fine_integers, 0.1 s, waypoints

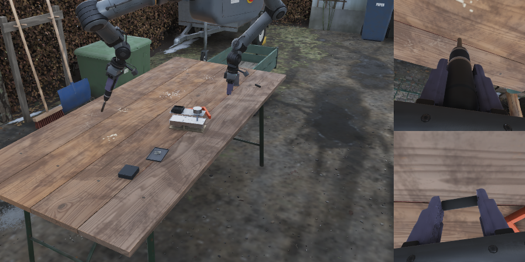R 274 -371 105, 8 3 -100, -54 84 -1, 47. L 405 372 294, 36 21 -91, -50 86 0, 33. Base. Camera -1121 1213 975, 64 -60 -48, -68 -73 0
27404,-37077,10462,-8554,29383,131,4747,40458,37192,29422,-7099,26223,1588,3317,0,0,0

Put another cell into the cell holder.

27440,-34422,10862,-7018,29693,169,3751,40490,37220,29573,-7026,26261,1557,34,54,-10,-2
